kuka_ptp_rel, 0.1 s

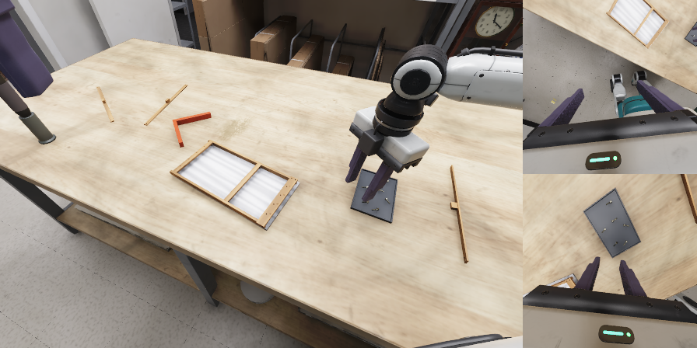R joints 101 59 -104 108 94 -83 -57, 438 -287 77, 1 1 -100, -97 -25 -1, 47. L joints 141 40 -91 97 136 -115 67, 325 185 415, 0 0 -100, 1 -100 0, 128. Torso joints 277. Base. Camera 148 -13 484, 66 -11 -74, -16 -99 0

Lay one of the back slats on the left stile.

R: PTP_REL {A1 0.05, A2 3.06, A3 0.16, A4 -0.10, A5 -0.39, A6 -0.67, A7 1.39}
R: GRIP(50.2)
